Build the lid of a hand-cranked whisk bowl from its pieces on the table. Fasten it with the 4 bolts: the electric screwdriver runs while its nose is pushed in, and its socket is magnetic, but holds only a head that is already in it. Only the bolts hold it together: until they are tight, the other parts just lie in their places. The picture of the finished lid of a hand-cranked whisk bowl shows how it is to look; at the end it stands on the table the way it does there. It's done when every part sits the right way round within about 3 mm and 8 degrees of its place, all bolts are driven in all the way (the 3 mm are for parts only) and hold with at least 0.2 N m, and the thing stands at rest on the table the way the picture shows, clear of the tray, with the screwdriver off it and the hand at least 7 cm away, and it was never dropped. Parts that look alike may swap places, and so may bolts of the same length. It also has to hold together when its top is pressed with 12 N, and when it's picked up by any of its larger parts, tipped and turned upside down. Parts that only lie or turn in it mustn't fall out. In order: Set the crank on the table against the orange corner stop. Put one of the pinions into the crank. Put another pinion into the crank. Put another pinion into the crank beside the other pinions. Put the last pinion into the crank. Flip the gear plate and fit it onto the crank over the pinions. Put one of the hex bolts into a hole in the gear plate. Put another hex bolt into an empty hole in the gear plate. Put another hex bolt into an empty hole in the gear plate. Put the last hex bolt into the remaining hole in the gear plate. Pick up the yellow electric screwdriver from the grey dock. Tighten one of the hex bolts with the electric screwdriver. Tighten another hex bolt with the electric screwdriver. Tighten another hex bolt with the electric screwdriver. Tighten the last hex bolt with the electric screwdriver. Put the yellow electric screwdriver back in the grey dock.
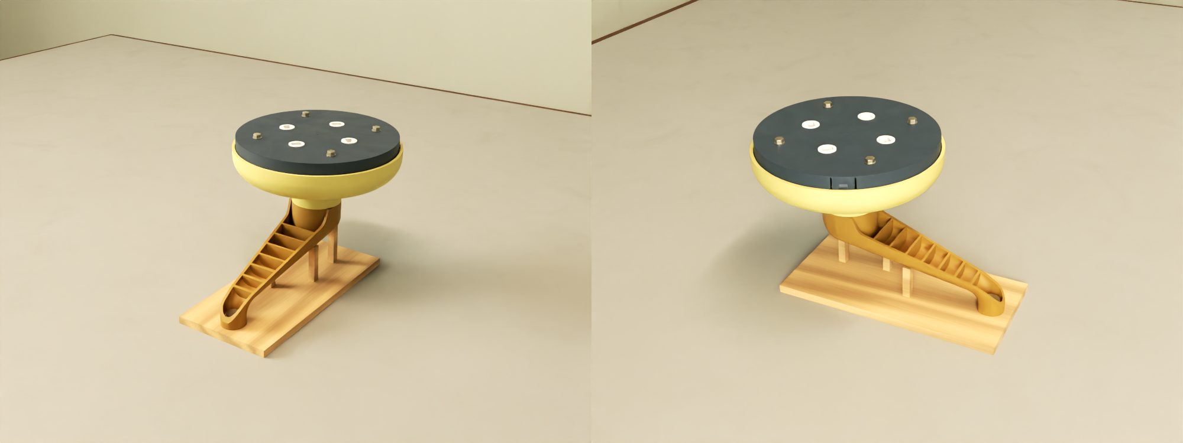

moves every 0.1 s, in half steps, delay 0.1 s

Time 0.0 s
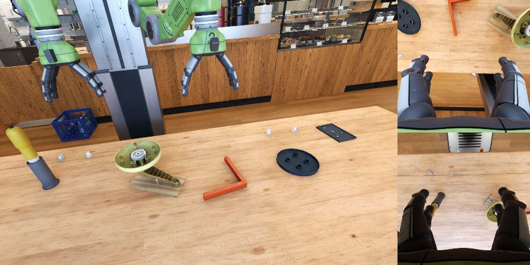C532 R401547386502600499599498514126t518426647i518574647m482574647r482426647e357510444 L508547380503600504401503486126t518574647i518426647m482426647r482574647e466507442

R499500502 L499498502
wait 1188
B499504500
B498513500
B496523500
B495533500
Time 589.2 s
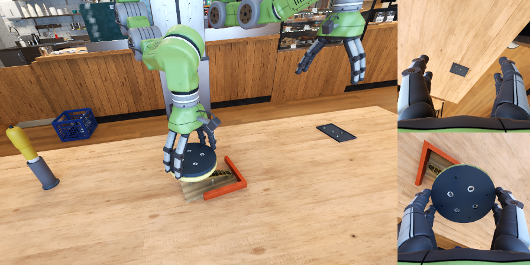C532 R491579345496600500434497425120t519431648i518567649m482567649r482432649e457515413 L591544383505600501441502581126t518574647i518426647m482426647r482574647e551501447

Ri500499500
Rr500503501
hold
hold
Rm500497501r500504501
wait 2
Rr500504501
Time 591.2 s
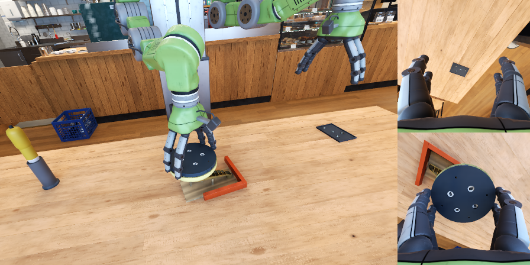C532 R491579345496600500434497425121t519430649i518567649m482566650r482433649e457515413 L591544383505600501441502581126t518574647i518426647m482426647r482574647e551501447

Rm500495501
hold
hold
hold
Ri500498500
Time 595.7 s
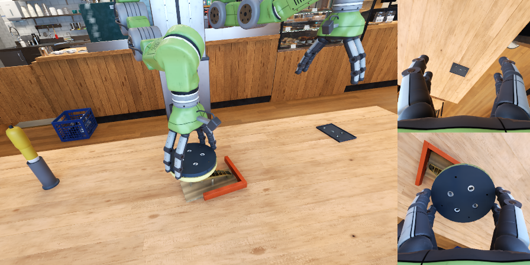C532 R491578345496600500434498425120t519430649i518567650m482566650r482434650e457515413 L591544383505600501441502581126t518574647i518426647m482426647r482574647e551501447

R499480502498500499500t500503500i500497501m500497501r500505501
R498476501t500511502i500484503m500485503r500516503
R498482501t500498499i500503498m500504497r500494497
R499504502i500508496m500507496r500492496
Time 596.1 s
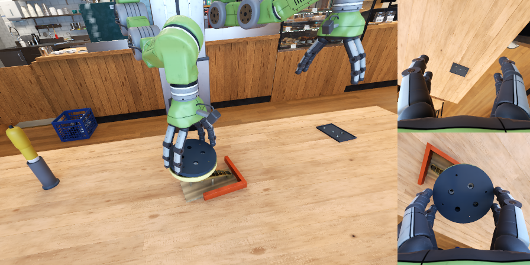C532 R491574345497600498434497425109t519435649i518560651m482562650r482438650e457515413 L591544383505600501441502581126t518574647i518426647m482426647r482574647e551501447

Ri500512496r500489496
Rm500505498
Rm500501500r500499500
hold
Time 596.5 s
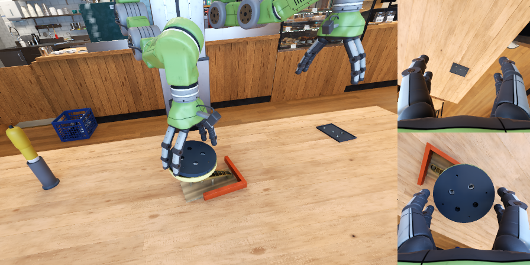C532 R491576345497600499434497425126t519428647i518572647m482572646r482427646e457515413 L591544383505600501441502581126t518574647i518426647m482426647r482574647e551501447

hold
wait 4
R497496503
R499490502
R498486501
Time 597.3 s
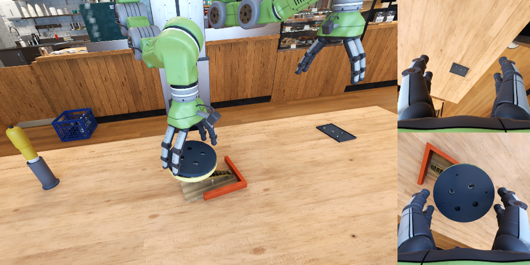C532 R491575345497600499434497425126t519428647i518572647m482572647r482428647e457515414 L591544383505600501441502581126t518574647i518426647m482426647r482574647e551501447

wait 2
Rt499501500r500501500
Rt499505500i500495500m500495500r500505500
Rr500505500
Rt500504500i500496500m500495500r500505500
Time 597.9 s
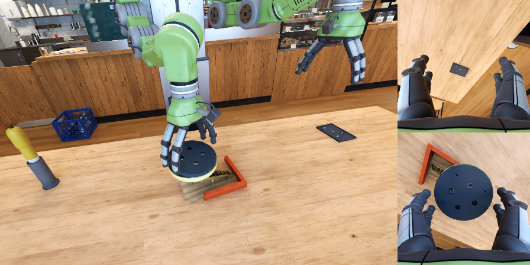C532 R491574345497600499434497425118t518433647i518567647m482567647r482433647e457514413 L591544383505600501441502581126t518574647i518426647m482426647r482574647e551501447

Rt500502500i500496501m500495501r500505501
Rt500512502i500482503m500482503r500519503
R499498502t500522503i500466503m500467503r500533503
Rt500521502i500469501m500470501r500530501
R497500503t500521499i500469497m500467497r500534497
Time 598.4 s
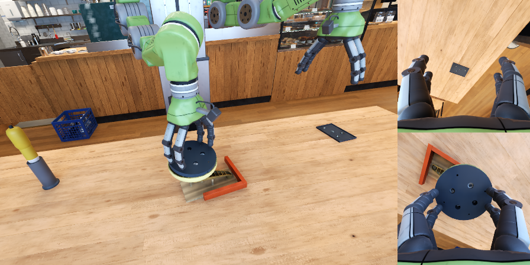C532 R492574345497600499434497425070t518453650i518539650m482541650r482458650e457514413 L591544383505600501441502581126t518574647i518426647m482426647r482574647e551501447

Rt500487497i500521496m500521496r500480496
Rm500530497r500467496
Ri500529498r500464496
Rr500483497
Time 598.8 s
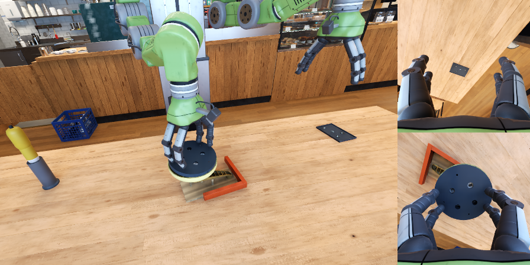C532 R491574345497600499434497425099t518441647i518556647m482558647r482439646e457514413 L591544383505600501441502581126t518574647i518426647m482426647r482574647e551501447

Rm500503500r500499500
Rm500499500r500505501
hold
Rt500502500i500499500m500499500r500503501
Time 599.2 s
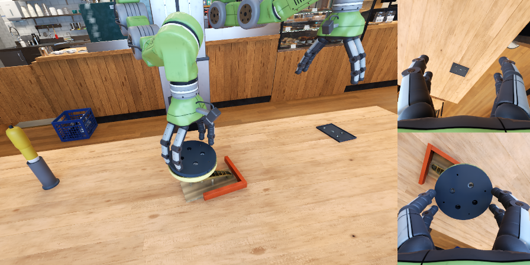C532 R491574345497600499434497425104t518440647i518560647m482561647r482438646e457514413 L591544383505600501441502581126t518574647i518426647m482426647r482574647e551501447

Rt500505500i500495500m500495500r500507501
Rm500495500
Ri500495500m500495500r500505500
Rt500502500
Rt501500500i500499500
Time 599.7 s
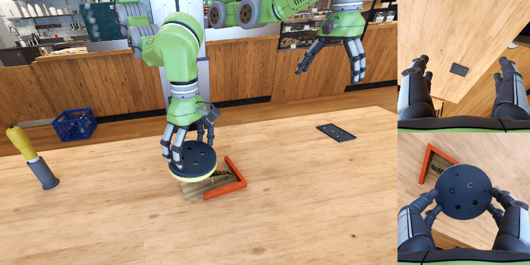C532 R491574345497600499434497425093t518445647i518554647m482555646r482445647e457514413 L591544383505600501441502581126t518574647i518426647m482426647r482574647e551501447

Rt500505501i500489501m500488501r500511501
Rt500514500i500476499m500476499r500524499
Rt500499500i500500499m500499500r500500499
Rt500500499i500503499m500504499r500497499
Rt500498500i500508500m500508500r500492500
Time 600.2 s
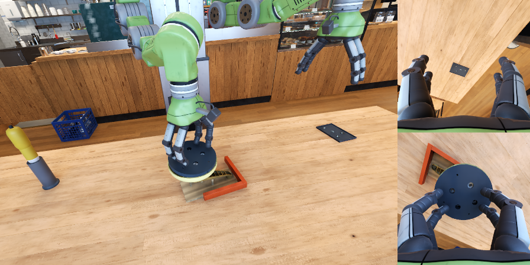C532 R491574345497600499434497425081t518449647i518546646m482546647r482454647e457514413 L591544383505600501441502581126t518574647i518426647m482426647r482574647e551501447

Rt500504500i500498500m500498500r500503500
Rt500506500m500496500
R499500502t500502500i500498500m500498500r500502500
Rt500509499i500488499m500488499r500511499
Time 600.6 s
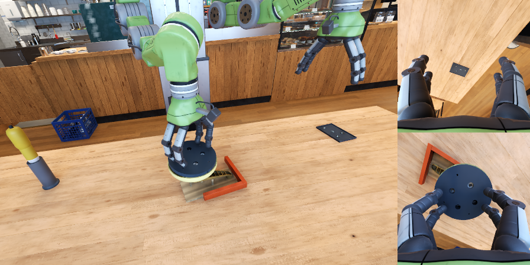C532 R491574345497600499434497425074t518454647i518545646m482544647r482456646e457514413 L591544383505600501441502581126t518574647i518426647m482426647r482574647e551501447

Rt500517498i500475496m500475496r500525496
Rt500526495i500464491m500464491r500536491
R497500503t500495501i500509501m500509501r500492501
R497504503
